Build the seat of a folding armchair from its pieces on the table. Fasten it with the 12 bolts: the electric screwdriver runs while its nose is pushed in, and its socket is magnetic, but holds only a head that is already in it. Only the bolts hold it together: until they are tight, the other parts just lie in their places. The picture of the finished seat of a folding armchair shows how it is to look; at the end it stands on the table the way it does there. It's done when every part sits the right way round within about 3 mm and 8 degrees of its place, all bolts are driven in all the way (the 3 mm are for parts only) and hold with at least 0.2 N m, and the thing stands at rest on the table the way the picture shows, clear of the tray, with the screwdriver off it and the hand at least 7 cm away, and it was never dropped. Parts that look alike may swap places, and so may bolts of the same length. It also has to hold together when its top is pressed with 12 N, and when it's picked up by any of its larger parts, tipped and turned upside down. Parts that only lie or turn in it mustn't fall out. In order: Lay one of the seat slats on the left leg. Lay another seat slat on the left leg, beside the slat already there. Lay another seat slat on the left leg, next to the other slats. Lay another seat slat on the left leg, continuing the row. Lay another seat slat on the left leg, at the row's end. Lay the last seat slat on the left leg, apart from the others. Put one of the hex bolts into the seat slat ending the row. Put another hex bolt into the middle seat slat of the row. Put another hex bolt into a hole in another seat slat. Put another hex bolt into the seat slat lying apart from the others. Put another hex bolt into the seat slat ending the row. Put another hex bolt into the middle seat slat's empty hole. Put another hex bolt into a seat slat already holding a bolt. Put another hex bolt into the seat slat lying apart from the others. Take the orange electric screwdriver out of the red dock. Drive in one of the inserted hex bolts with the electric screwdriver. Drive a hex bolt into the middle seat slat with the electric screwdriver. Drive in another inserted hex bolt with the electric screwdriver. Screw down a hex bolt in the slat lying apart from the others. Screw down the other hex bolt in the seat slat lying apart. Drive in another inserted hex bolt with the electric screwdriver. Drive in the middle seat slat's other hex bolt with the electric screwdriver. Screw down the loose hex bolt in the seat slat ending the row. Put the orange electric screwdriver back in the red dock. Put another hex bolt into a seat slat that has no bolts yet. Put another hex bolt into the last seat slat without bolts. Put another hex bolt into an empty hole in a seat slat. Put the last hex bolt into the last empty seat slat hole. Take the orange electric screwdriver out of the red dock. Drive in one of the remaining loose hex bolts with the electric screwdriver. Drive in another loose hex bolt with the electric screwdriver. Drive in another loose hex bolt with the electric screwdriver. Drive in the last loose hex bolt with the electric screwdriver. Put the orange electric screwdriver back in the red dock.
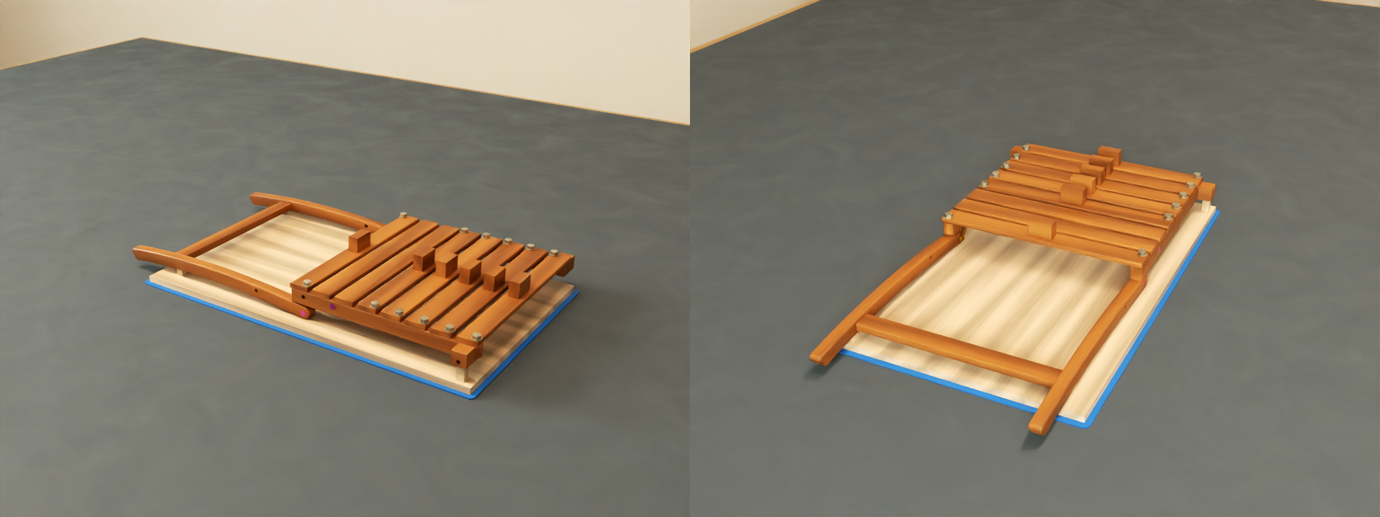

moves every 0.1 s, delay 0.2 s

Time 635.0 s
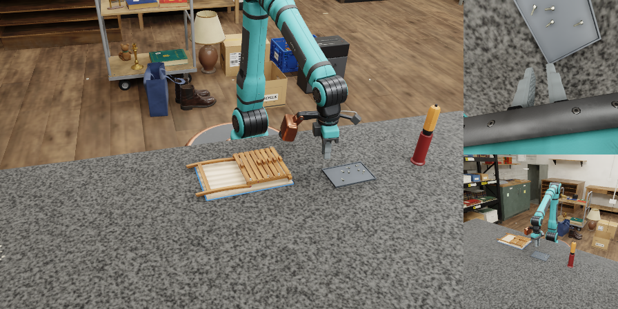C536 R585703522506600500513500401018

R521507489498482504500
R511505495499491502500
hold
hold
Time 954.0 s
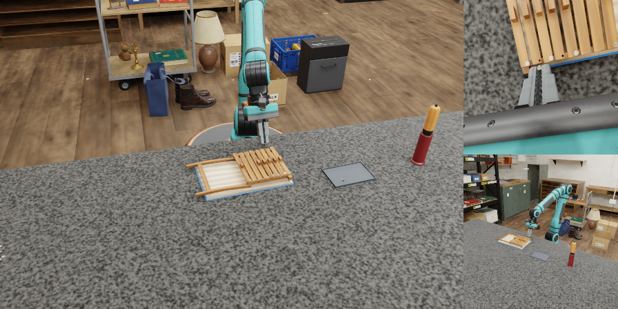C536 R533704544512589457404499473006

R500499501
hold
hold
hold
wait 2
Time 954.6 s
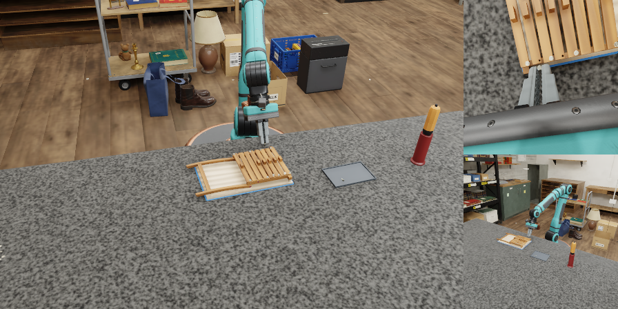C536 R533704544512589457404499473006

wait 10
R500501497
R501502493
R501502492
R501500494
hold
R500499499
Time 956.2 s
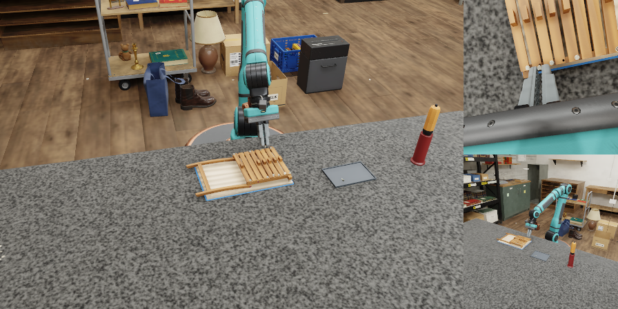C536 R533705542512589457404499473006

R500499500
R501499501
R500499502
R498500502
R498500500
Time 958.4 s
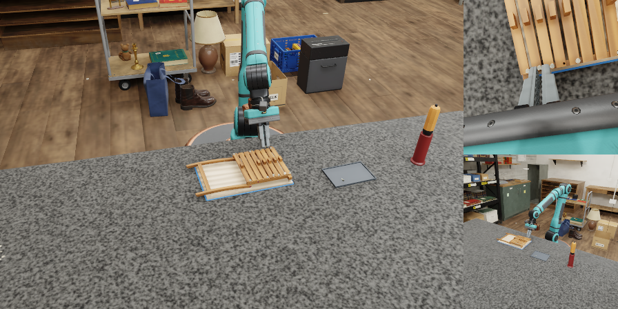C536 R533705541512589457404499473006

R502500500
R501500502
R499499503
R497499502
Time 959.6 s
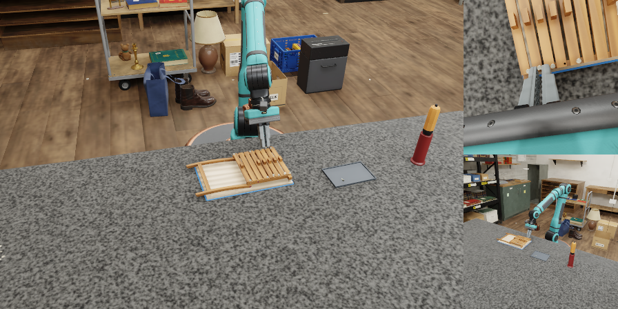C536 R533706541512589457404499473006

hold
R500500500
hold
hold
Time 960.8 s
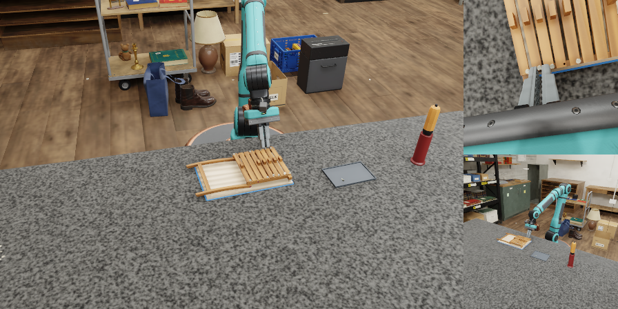C536 R533706541512589457404499473006

R498499500
hold
R501500500
R502499501
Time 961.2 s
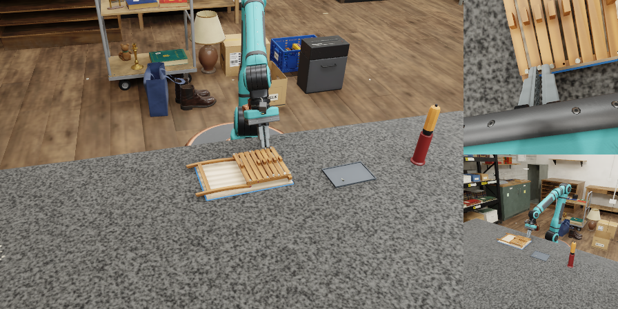C536 R533706541512589457404500473006

R502499502
R500499503
R497500502
R497500500
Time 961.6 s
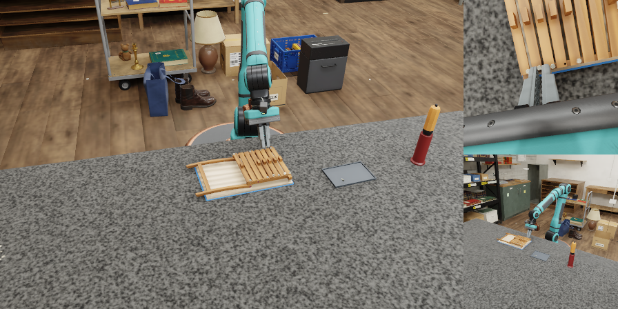C536 R534706541512589457404499473006

R499499498
R501499498
R502499501
R501500503
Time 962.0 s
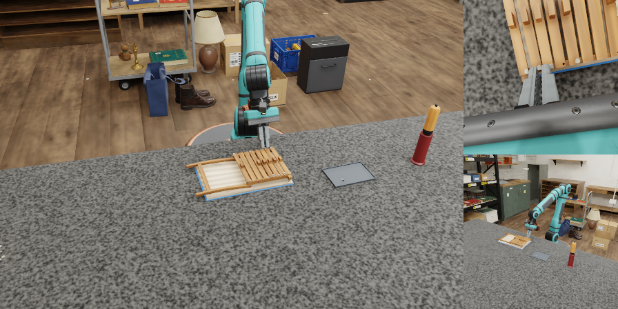C536 R533706541512590457404499473006

R499500503
R497499501
R498500499
R499500498
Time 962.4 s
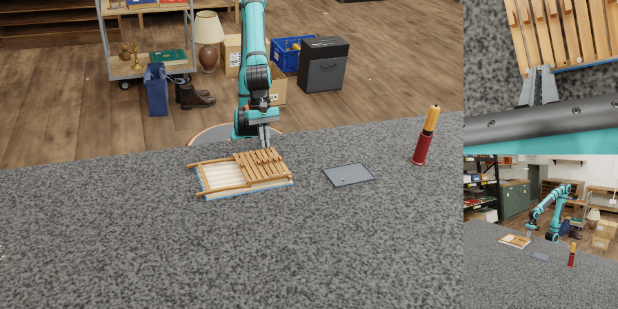C536 R533706541512589457404499473006

R500500500
R501499502
hold
hold
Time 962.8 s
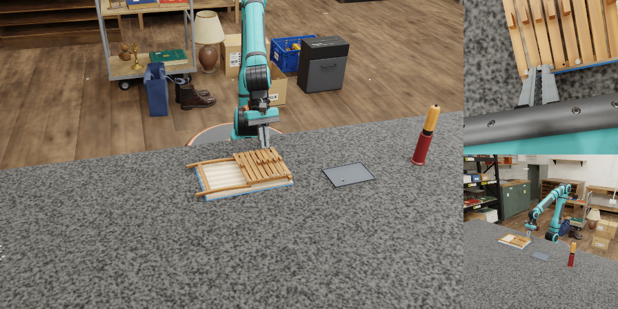C536 R533706541512589457404499473006

hold
hold
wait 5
R500500501
R500501502
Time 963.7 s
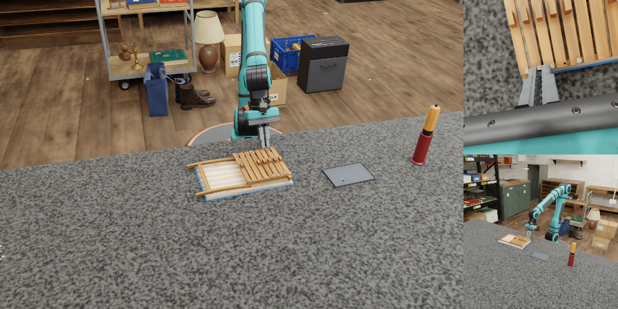C536 R533707541512589457404499473006

hold
R499499501
hold
R499499501
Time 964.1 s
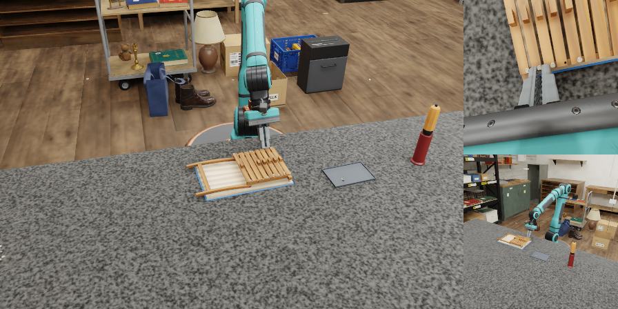C536 R533707541512589457404499473006

R499500500
R500500500
R501500500
R501500502
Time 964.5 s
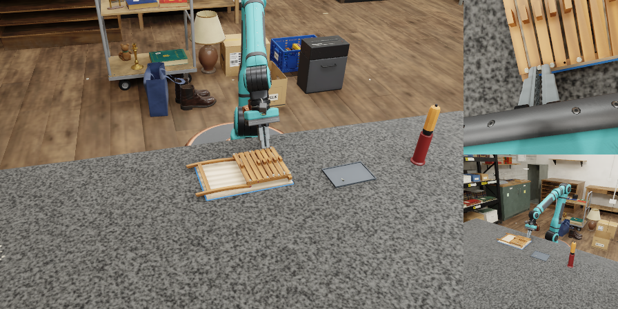C536 R533707541512589457404499473006

R500500502
R499500502
hold
R499500500
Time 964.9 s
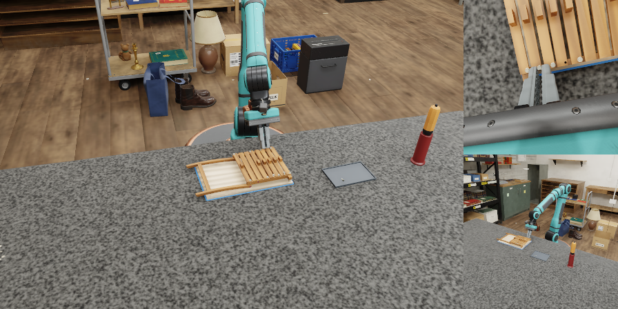C536 R533707541512589457404499473006

hold
hold
hold
hold
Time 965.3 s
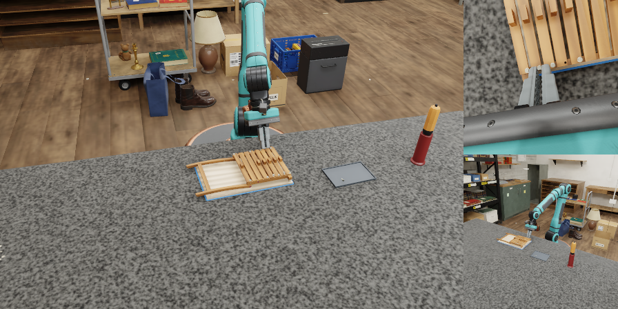C536 R533707541512589457404500472006

hold
hold
hold
hold
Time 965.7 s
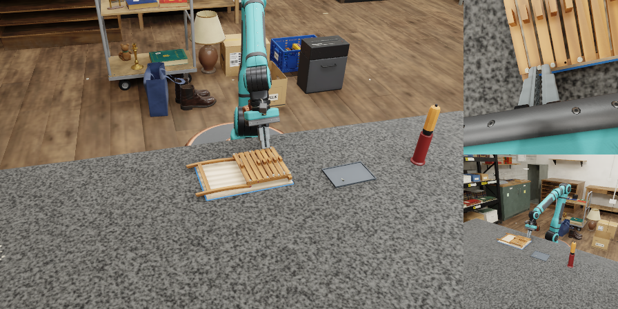C536 R533707541512589457404500472006

hold
hold
hold
hold
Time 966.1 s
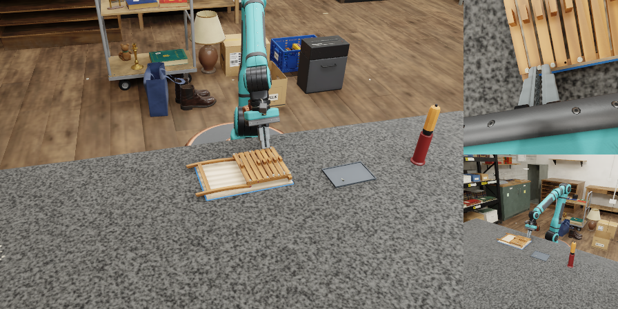C536 R533707541512589457404500472006

hold
hold
hold
hold
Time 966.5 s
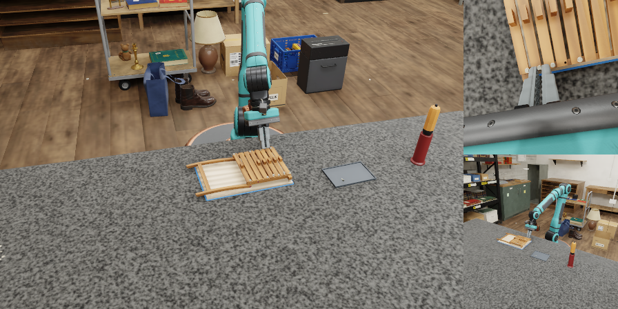C536 R533707541512589457404500472006

hold
hold
hold
hold
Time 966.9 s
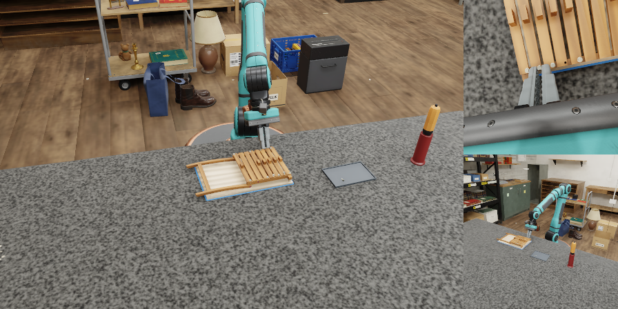C536 R533707541512589457404500472006

hold
hold
hold
hold
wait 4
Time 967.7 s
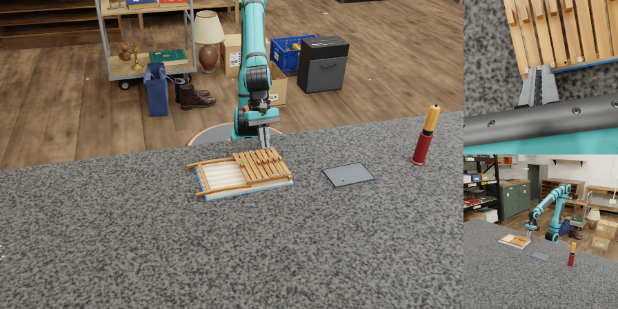C536 R533707541512589457404500472006

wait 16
R499499500500500500514
R499498500500500500505
hold
R500499500
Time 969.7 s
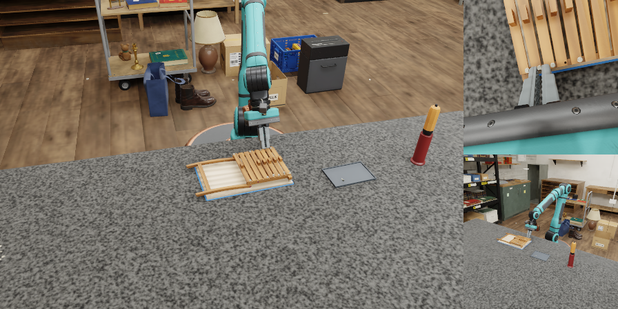C536 R533707541512589457404500472019

R500497502
R503487503500497500500
R507478503502493501500
R521478495504484502505
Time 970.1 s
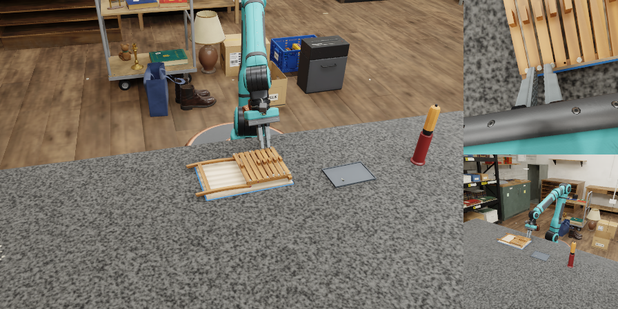C536 R533706542512589457404500472011

R535487484507475503503
R545497475509468505500
R548502473509466506500
R549503473508465507500
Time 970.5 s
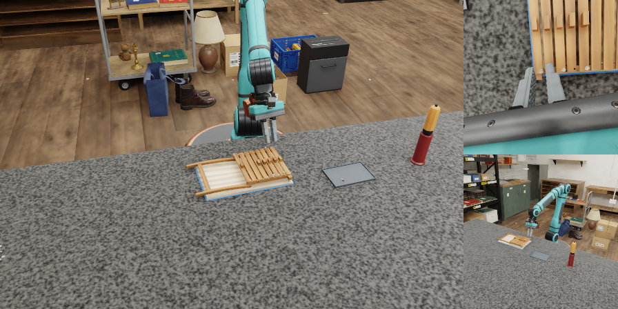C536 R540700540517592464410499456014

R548503473507465507503
R547502472506465508500
R546503472505465508503
R546503472504466509500
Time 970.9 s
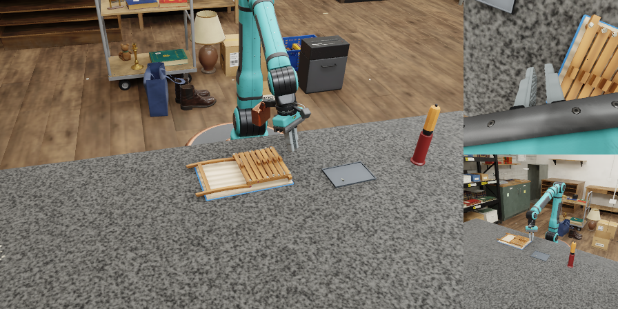C536 R560701528519597486443499418017

R546503472503466509500
R546502471501466510500
R545502471500466510503
R539504475499471508500
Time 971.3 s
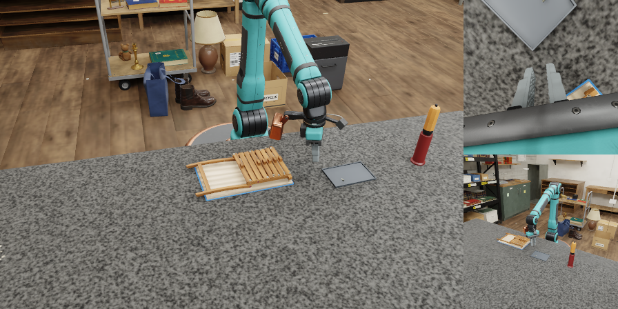C536 R577703516511599498485500401018

R530507481499478506500
R517506489499488503500
R507503496
R502499500500499500500
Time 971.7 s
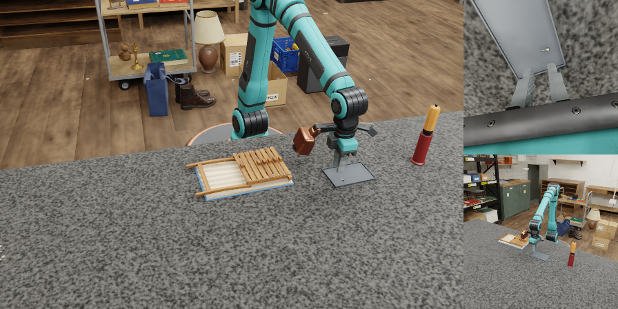C536 R591705507500600500521500402021

R500499501
hold
hold
hold
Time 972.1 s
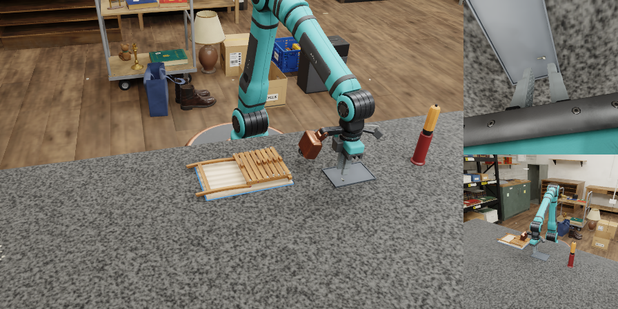C536 R592706506499600500523500403021

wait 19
R500502501
R500509500
R500517500
R500520500
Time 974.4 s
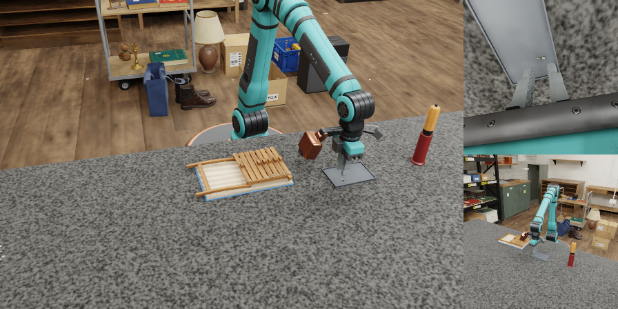C536 R592706506500600500523500403021

R500518500
R500511501
R500505501
hold
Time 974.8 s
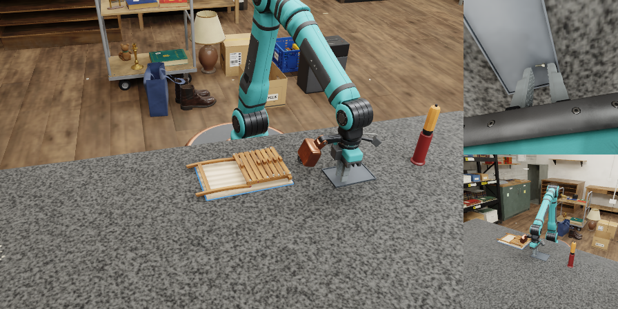C536 R592714506500600500523500403021

R500499500
R500499500499500500479
hold
hold
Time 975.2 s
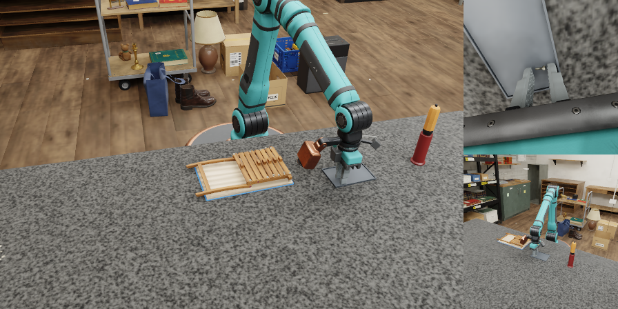C536 R592714506500600500523500403017

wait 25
R499498501500499500500
R499493500500492500500
R500488500500484500500
R500488501500475500500
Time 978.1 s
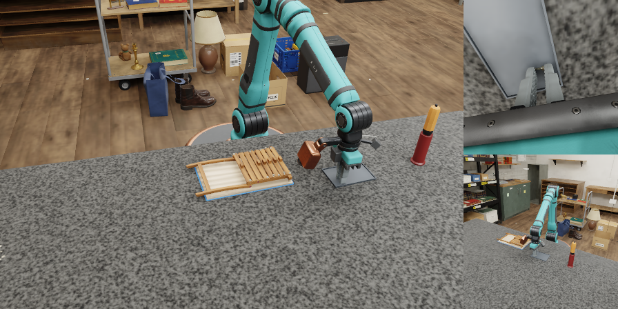C536 R592714506500600499524500403013

R500492501500469500500
R500497501500465500500
R500498501499465500500
R500499501499465500500
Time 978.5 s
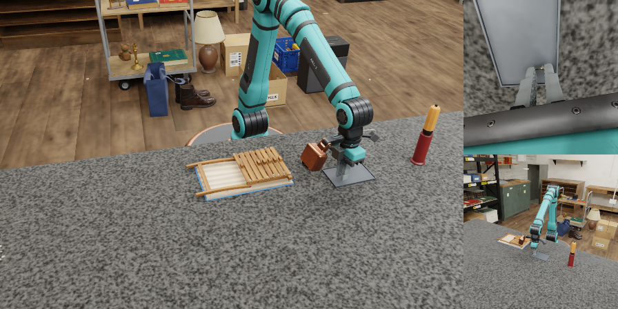C536 R592711506500600500555500417013

R500498501499465500500
R500499500500465500500
R500500500500466500500
R499505500500470500500
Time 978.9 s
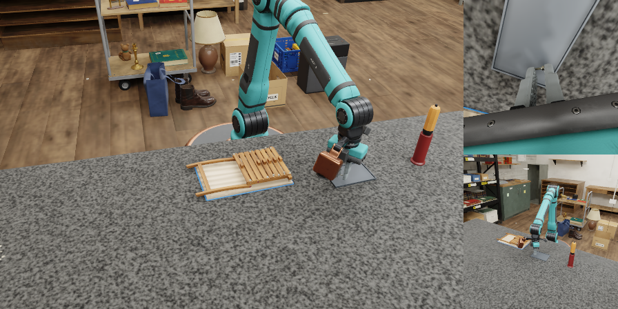C536 R592711506500600500584500445013

R499508500499476500500
R499508501499486500500
R500505501500494500500
R500502501
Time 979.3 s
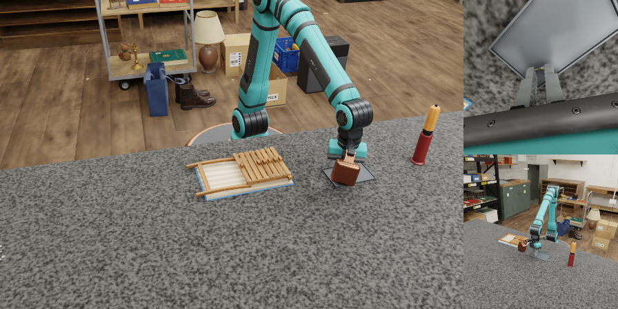C536 R592713506500600500598500483013

R500501501
hold
R499500501500500500514
R500500501500500500508
